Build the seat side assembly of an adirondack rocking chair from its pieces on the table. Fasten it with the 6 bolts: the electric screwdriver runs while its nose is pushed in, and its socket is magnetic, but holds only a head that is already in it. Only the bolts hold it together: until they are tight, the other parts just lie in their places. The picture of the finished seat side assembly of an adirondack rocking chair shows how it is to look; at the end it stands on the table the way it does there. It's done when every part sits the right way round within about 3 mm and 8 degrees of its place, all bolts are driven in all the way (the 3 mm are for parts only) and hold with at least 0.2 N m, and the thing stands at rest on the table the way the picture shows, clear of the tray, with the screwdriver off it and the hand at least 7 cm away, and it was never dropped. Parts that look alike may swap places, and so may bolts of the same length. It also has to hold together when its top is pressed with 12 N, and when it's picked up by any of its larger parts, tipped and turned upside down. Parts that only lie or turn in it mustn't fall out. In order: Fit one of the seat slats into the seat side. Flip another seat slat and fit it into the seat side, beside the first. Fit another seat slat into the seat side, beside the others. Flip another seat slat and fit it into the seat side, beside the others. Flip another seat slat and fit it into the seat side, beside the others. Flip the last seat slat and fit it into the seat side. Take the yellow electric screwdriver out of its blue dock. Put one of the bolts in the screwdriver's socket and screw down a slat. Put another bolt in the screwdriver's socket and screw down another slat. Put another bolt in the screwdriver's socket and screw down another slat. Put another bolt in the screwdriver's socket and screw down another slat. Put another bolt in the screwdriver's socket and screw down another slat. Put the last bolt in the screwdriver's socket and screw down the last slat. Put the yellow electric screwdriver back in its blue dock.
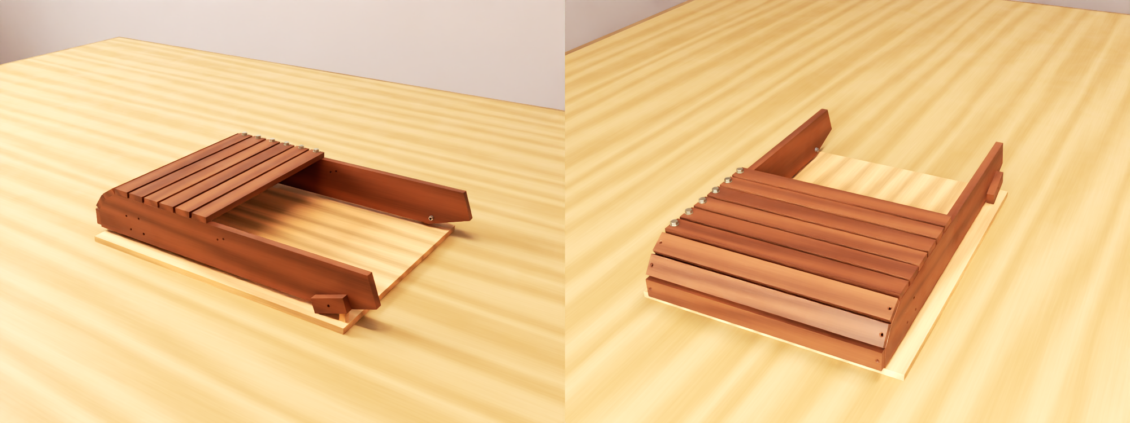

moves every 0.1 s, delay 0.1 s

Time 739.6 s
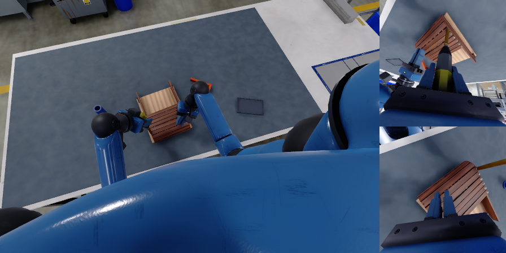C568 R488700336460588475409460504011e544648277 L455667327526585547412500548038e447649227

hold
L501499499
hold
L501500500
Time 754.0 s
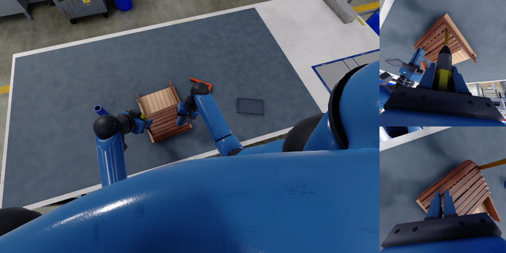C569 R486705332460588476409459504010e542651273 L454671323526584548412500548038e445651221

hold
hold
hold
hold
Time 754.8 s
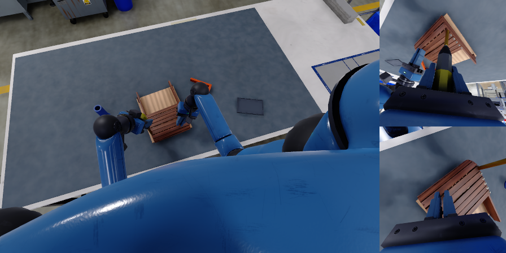C569 R486705332460588476409459504010e542651273 L454671323526584548412500548038e445651221

L500496500
L500494500
R500502499 L500489500
L500485500
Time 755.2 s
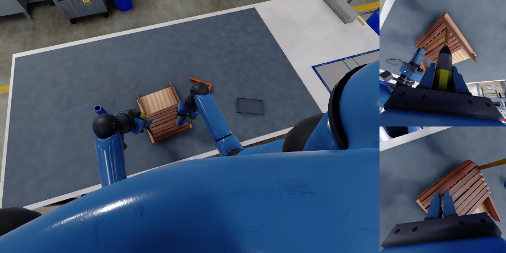C568 R488702336460588476409460503010e544648277 L455667327525585547412500548038e447649226

L500487500
L500491500
hold
R500503499
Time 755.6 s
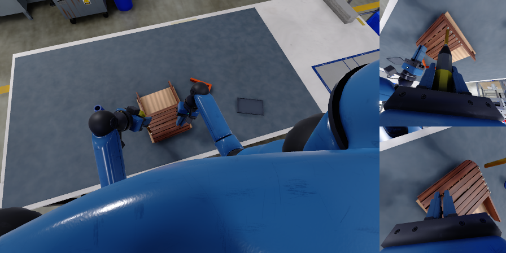C568 R488702336460588476409460503010e544648277 L455663327525585547412500548038e446649229

L500499500
hold
R500502499
hold
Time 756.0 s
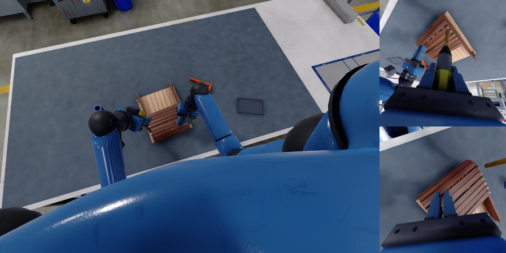C568 R488702336460588476409460503010e544648277 L455663327525585547412500548038e446649229

hold
R500503499
hold
R500502499
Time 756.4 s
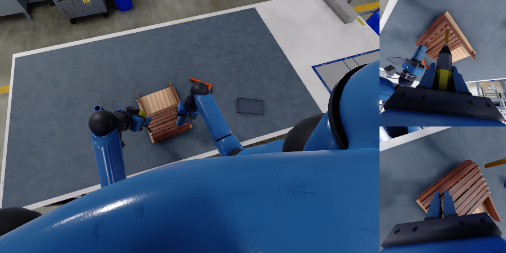C568 R488702336460588476409460503010e544648277 L455662327525585547412500548038e446649229

hold
hold
hold
hold
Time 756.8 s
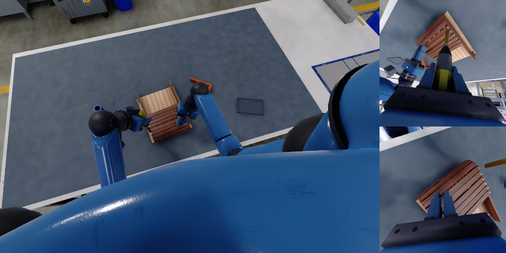C568 R488702336460588476409460503010e544648277 L455663327525585547412500548038e447649229

R500503499
hold
R500502499
hold
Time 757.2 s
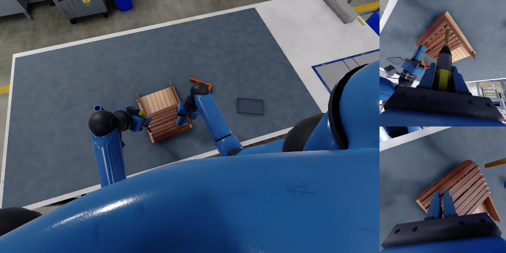C568 R488702336460588476409460503010e544648277 L455663327525585547412500548038e446649229

hold
hold
hold
hold
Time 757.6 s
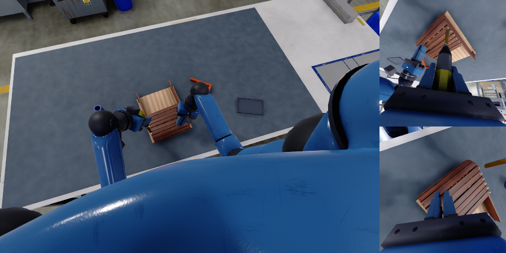C568 R488702336460588476409460503010e544648277 L455663327525585547412500548038e447649229

hold
hold
hold
hold
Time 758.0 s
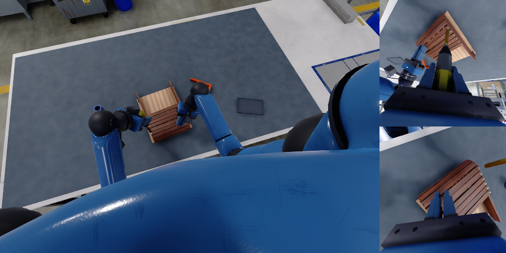C568 R488702336460588476409460503010e544648277 L455663327525585547412500548038e447649229

hold
hold
hold
hold
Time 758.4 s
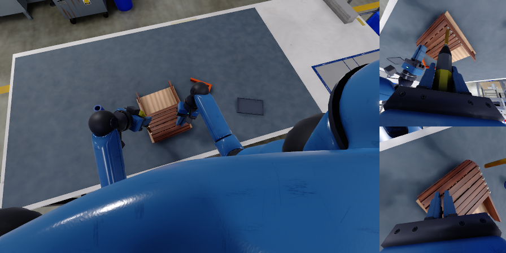C568 R488702336460588476409460503010e544648277 L455663327525585547412500548038e446649229

hold
hold
hold
hold
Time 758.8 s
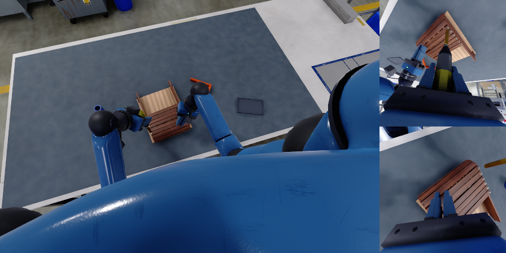C568 R488702336460588476409460503010e544648277 L455663327525585547412500548038e447649229

hold
hold
hold
hold
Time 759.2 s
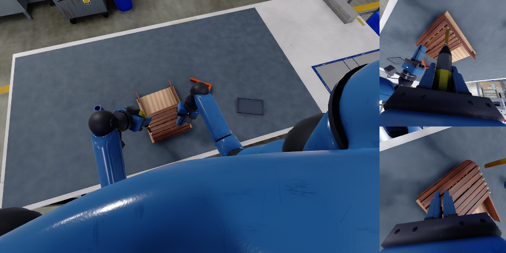C568 R488702336460588476409460503010e544648277 L455663327525585547412500548038e447649229

hold
hold
hold
hold
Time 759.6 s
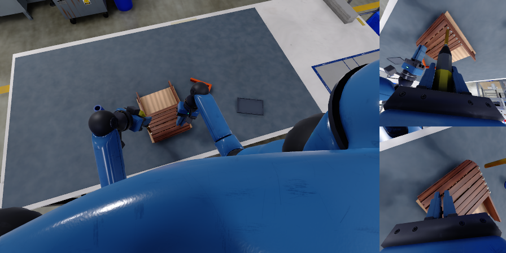C568 R488702336460588476409460503010e544648277 L455663327525585547412500548038e447649229

hold
hold
hold
R500501499 L499497500
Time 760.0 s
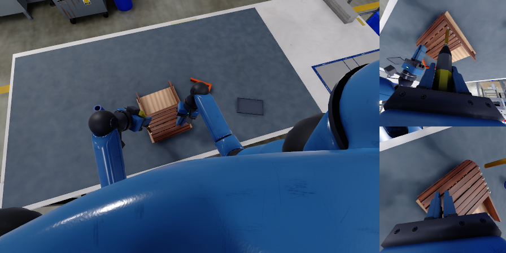C568 R488702336460588476409460503010e544648277 L455663327525585547412500548038e447649229

R500499499 L499495501
R501494499 L495492503500497500500
R501488500 L489490505499494500500
R504484502502499500500 L479490508499490501500
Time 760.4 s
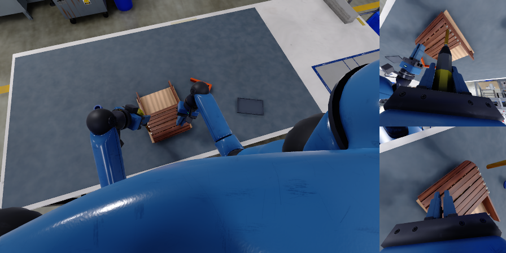C568 R488701336460588475409460503011e544648277 L454661328525585547411500546038e446649230

R508481505504499499500 L471492511499486501500
R514482509506499497500 L466493514498483500500
R520484514509498496500 L463494516498481500500
R525486518511498495500 L462495516499480501500
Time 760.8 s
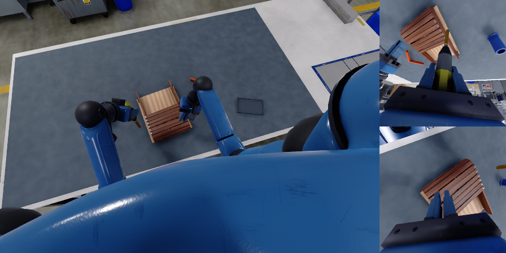C568 R493693339463591482407462499011e545648276 L440657334513586549403501524038e446649237

R529487520512498494500 L462494515499481501500
R531487520512497494500 L462494514499481501500
R531487520512497493500 L462495515500480501500
R530487520512498492500 L461495515500480501500
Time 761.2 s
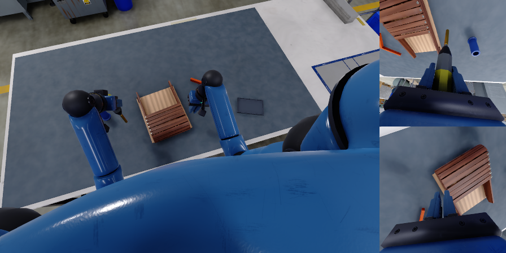C568 R506687348471596497405471489011e546649275 L423655340497587549400500494038e443648246

R530486520512498491500 L461494515500481501500
R530486520511498491500 L462494515501481501500
R531487520510499491500 L462494514501480501500
R528488519509499491500 L463494514501481501500
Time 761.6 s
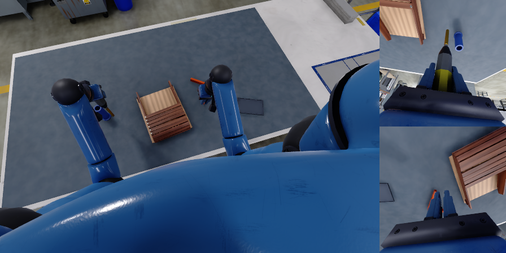C568 R519681357484598514403486482011e547649275 L405654347482587546407500464038e439646255

R525489517508499492500 L463494514502481501500
R519491512506499493500 L465494513502482501500
R513495507504500495500 L469495511502485501500
R506498504 L478496508502489501500
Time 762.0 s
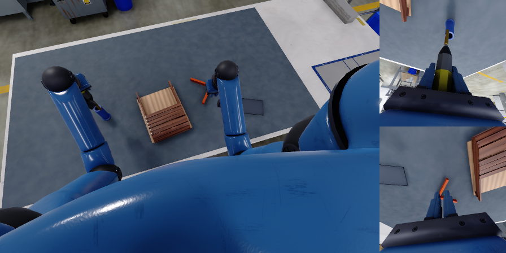C568 R529676364494597524402499480011e547648276 L389652353468585541420500440038e434643265

R502499501 L487497505501492501500
L494497503
hold
L500498499
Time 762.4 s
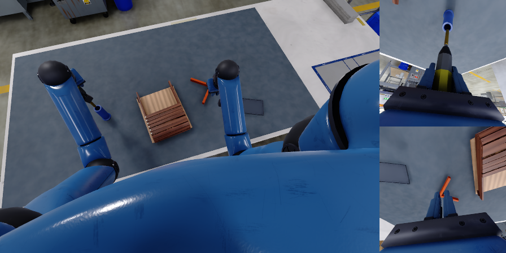C568 R530676364495597525402500481011e547648277 L383651356464585539427500432038e432641269

hold
hold
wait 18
L501499500
L501501500
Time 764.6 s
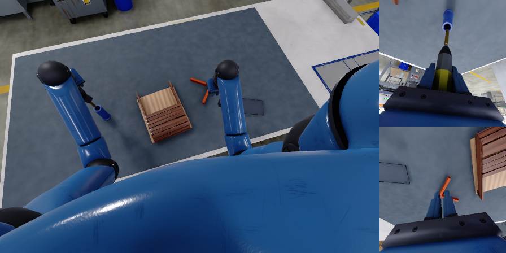C568 R530676364495597525402500481011e547648277 L383651356464585539426500432038e431641269

L501505500
L501509500
L502513500
L502516500
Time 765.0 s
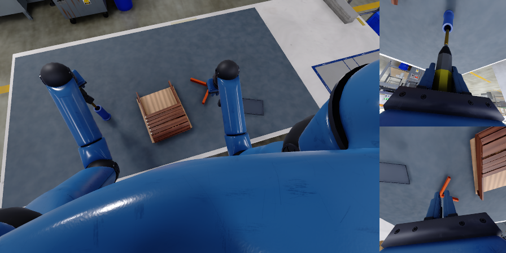C568 R530676364495597525402500481011e547648276 L383654356464585539426500432038e432642268

L501518500
L500520499
L500521499
L500522499
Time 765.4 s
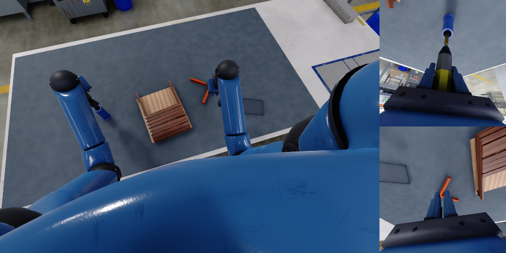C568 R530676364495597525402500481011e547648277 L384663356464585539426500432038e433643265

L501523499
L501523499
L501521500
L500517500
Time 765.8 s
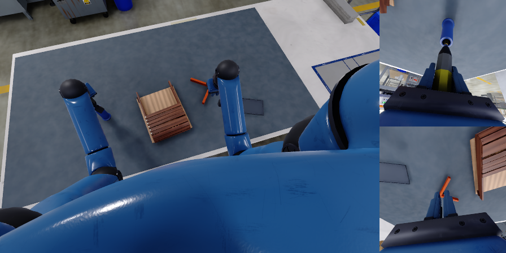C568 R530676364495597525402500481011e547648277 L384674356464585539426500432038e435644262

L500512499
L500508498
L501504499
L501501499
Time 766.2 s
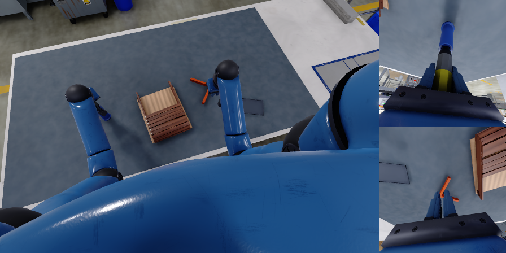C568 R530676364495597525402500481011e547648276 L383680356464585539426500432038e435645260

L501500499
hold
hold
hold
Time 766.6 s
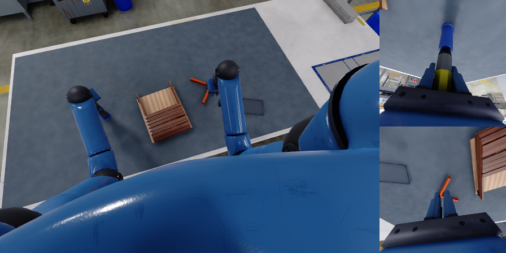C568 R530676364495597525402500481011e547648277 L384681356464584539426500432038e435645260

hold
hold
hold
L500500500500499500532
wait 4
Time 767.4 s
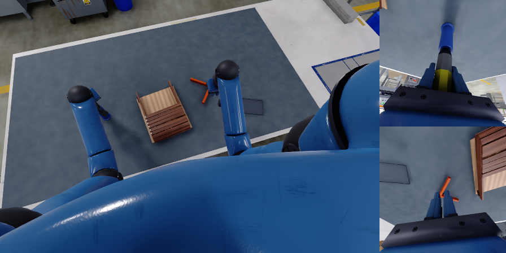C568 R530676364495597525402500481011e547648277 L383681356463584539427500432040e435645261

hold
L500499499
hold
L501498499
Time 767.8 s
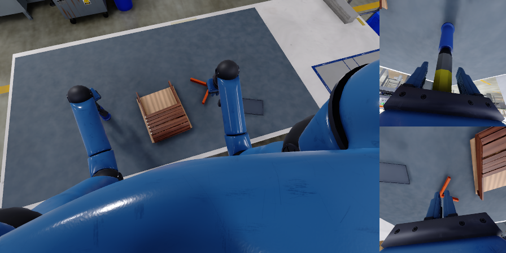C568 R530676364495597525402500481011e547648277 L383681356463584539427500432070e435645260

L502495498
L505490495
L508484492
L509478490
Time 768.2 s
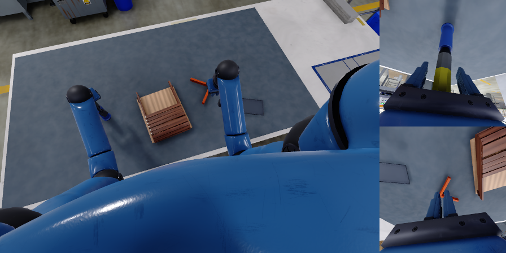C568 R530676364495597525402500481011e547648277 L385679355463584539427500432070e436645259

L510476488
L510475488
L509477489
L508481491
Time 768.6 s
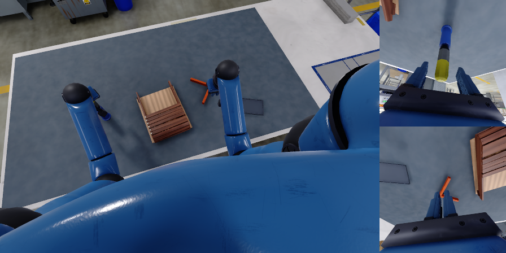C568 R530676364495597525402500481011e547648277 L388670351463584539427500432070e437646257

L506487494
L503493497
L501497499
hold
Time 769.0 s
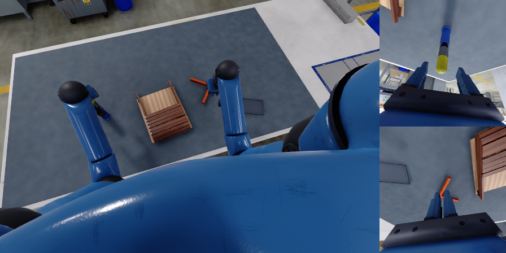C568 R530676364495597525402500481011e547648277 L392662347463584539427500432070e438646256

hold
hold
hold
hold
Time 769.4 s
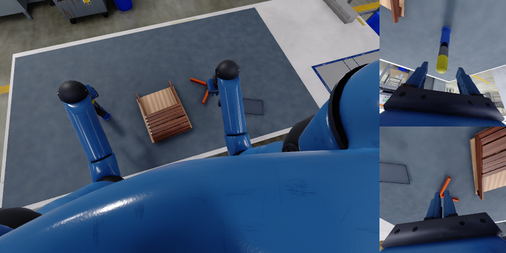C568 R530676364495597525402500481011e547648277 L392662347463584539427500432070e438646256

hold
hold
hold
hold
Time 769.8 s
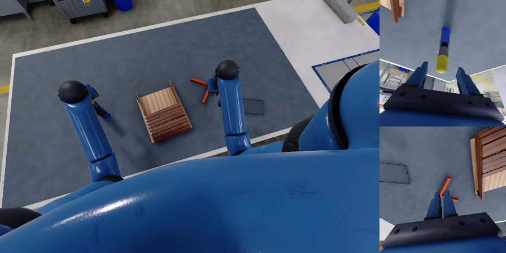C568 R530676364495597525402500481011e547648277 L392662347463584539427500432070e438646256

done
